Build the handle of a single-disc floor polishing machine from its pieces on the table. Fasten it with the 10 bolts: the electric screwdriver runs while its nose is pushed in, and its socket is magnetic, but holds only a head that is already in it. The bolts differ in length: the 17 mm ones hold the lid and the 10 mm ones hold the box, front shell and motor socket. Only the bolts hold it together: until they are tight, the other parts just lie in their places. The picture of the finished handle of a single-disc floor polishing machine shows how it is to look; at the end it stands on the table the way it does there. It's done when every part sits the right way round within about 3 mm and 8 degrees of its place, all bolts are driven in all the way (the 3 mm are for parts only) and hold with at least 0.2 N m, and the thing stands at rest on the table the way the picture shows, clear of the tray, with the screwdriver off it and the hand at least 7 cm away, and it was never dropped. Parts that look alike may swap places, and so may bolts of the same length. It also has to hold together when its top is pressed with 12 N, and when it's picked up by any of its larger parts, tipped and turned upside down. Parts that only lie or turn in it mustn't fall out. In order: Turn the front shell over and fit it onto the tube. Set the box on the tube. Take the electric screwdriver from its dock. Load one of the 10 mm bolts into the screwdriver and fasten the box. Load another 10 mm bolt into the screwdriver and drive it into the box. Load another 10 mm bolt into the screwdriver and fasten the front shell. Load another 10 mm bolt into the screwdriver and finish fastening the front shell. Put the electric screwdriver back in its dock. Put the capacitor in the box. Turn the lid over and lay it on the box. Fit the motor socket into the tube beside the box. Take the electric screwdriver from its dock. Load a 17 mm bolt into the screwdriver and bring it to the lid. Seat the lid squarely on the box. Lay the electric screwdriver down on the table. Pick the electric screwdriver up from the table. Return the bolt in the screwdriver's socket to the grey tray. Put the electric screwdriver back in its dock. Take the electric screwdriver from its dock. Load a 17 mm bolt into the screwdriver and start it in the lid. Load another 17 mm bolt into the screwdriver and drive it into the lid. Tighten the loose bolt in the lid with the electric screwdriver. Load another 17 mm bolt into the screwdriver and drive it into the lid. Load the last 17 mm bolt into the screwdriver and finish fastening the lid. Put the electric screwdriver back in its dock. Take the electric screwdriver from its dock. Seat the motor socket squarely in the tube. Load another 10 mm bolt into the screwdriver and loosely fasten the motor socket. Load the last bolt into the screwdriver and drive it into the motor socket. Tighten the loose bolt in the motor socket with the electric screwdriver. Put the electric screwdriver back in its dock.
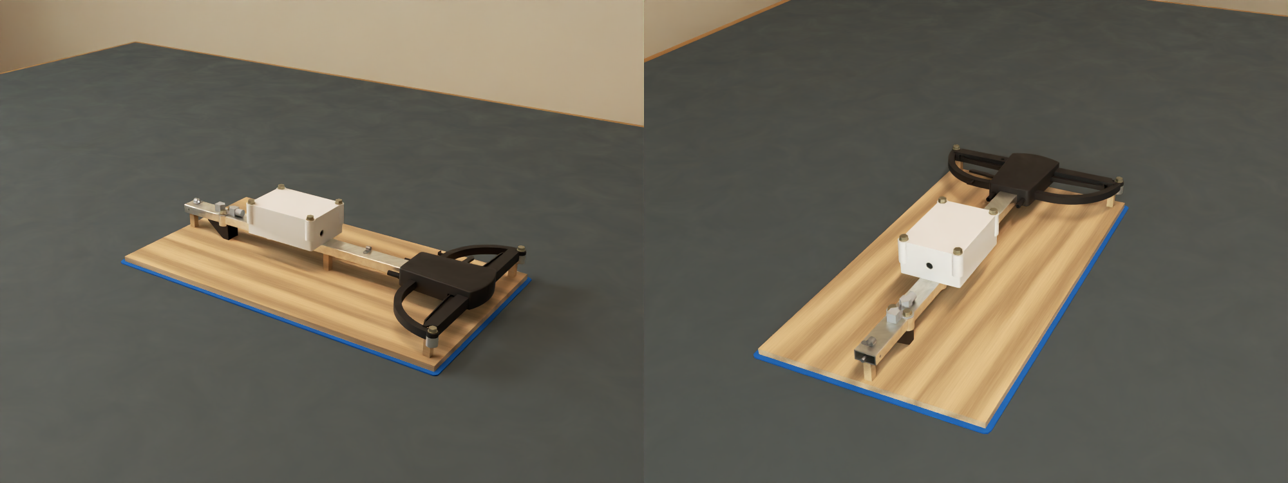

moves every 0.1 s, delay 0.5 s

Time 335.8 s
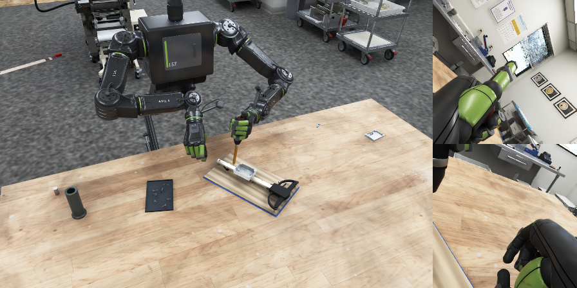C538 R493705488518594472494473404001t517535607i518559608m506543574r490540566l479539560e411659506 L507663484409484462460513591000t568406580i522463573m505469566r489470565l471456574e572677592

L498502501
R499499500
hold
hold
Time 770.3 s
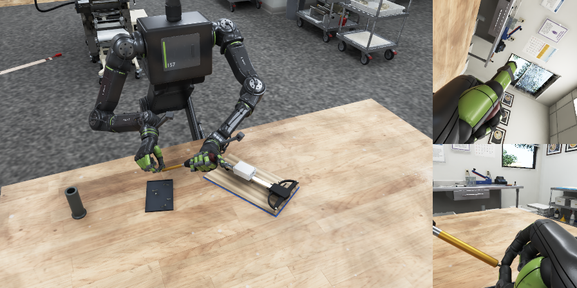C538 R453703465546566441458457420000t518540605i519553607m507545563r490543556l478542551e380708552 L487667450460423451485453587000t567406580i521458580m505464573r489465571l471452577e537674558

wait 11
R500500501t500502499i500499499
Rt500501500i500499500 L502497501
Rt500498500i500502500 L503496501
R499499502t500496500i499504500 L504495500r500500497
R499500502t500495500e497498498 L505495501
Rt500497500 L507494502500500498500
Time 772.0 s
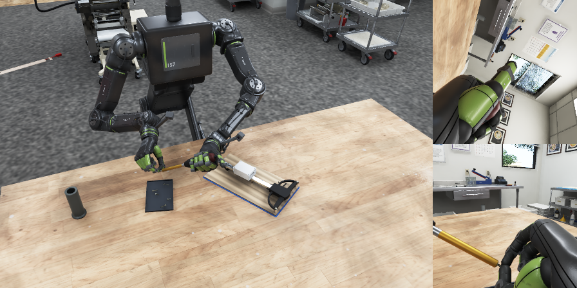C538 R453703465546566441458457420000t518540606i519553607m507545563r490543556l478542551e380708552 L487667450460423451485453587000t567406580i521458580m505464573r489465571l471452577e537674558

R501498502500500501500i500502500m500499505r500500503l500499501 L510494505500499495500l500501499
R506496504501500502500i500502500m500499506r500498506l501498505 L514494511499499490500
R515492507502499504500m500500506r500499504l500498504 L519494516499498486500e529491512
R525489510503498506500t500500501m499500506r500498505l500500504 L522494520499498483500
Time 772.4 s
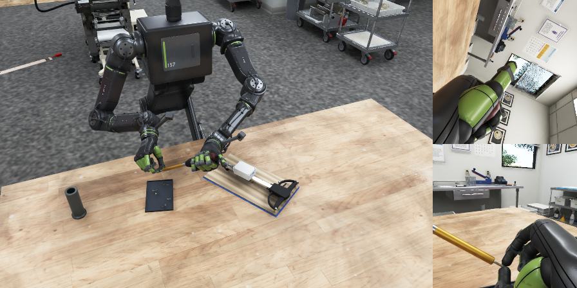C538 R452703465546566441458457420000t518536606i519556607m507545563r490543556l478542551e379708552 L489666450459423451485453587000t567406580i521458580m505464573r489465571l471452577e538674558

R532488513503497508500m499500505l500499504 L523493522498499481500r500500497
R536489515504497509500m500500502r500498503l501499504 L523494523497499480500
R538489515505497509500m500500502r500500502e538499480 L522493522496499480500e531483518
R540492515505496509500r500500502 L522492522496500480500
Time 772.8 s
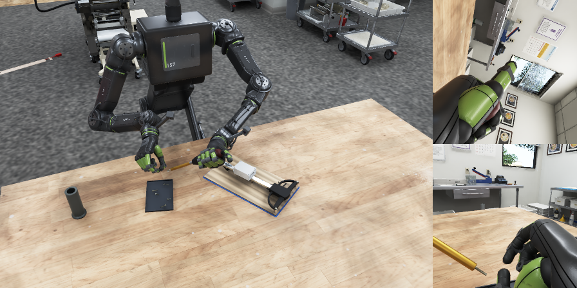C538 R455702466544569442460457419001t518535606i519559607m507544569r490542561l479540555e381708551 L494664454450429451477456587000t567406580i521458580m505464573r489465571l471453577e547672562

R541494514505496510500 L522492521495500480500l500501498
R541496514506496510500 L521493521495501481500
R541497514506496509500e541491489 L521493521495502481500
R540499514506496508500 L522492522494502480500r500500497
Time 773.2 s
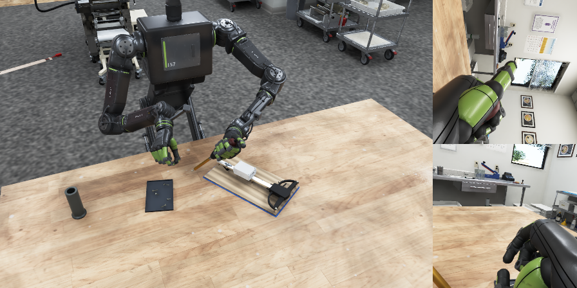C538 R469698472538577448468458415001t518535607i519559608m506544573r490540565l479539559e396708544 L503663463433444452464468588000t567406580i521458580m505464573r489465571l471453577e561666570

R539500514506496508500 L521492522494503481500m500500495e518476519
R538501514506495509500 L520493520494503482500
R537501513505495508500 L516494517495503484500r500500496
R535503513505496507500e531484492 L511499512496503488500i500501496
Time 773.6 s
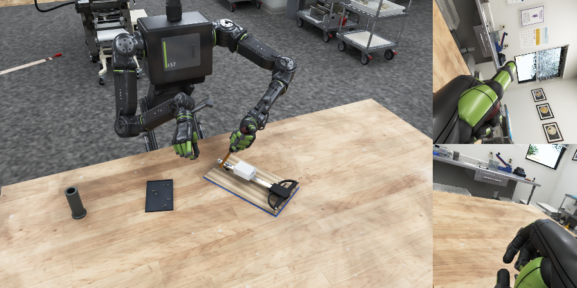C538 R489697479528586458481462410001t518535607i519559608m506543574r490540566l479539559e414705538 L514661473417465456458488590000t567406580i521458580m505464573r489466571l471453577e572658580

R530503512505496506500e523481487 L506502507497502492500
R520503508504497504500e515484489 L502504503
R510501505502498502500 L499502501
R503500503501499501500 L498500501500500499500
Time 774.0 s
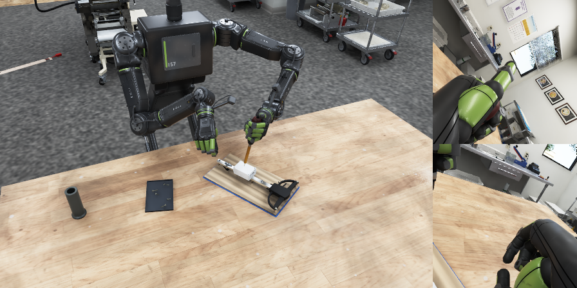C538 R503698484520592466490467406001t518535607i519559608m506543574r490540566l479539559e430700537 L521660481410482461460504591000t567406580i521458580m505465572r489466570l471454576e579649588

hold
hold
hold
hold
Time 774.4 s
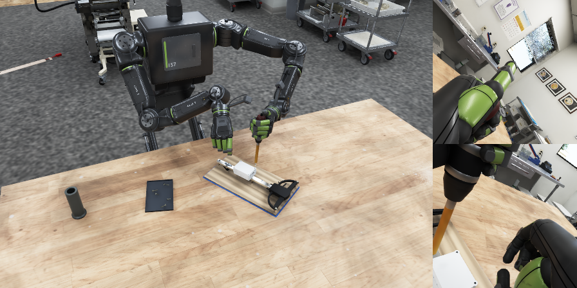C538 R513700488514595471496472404001t518535607i519559608m506543574r490540566l479539559e437694533 L523662482408487463462508592000t567406580i521458579m505465572r489466570l471454576e579648589

hold
hold
hold
hold
hold
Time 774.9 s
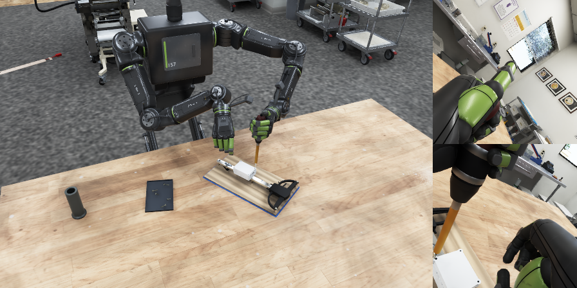C538 R513700488514595472497472404001t518535607i519559608m506543574r490540566l479539559e438694534 L523662482408487463462509592000t567406580i521458579m505465572r489466570l471454576e580648589

hold
hold
hold
hold
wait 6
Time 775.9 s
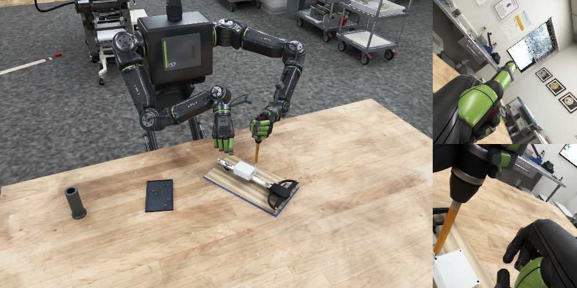C538 R513700488514595472497472404001t518535607i519559608m506543574r490540566l479539559e438694534 L523662482408487463462509592000t567406580i521458579m505465572r489466570l471454576e580648589

hold
hold
hold
hold
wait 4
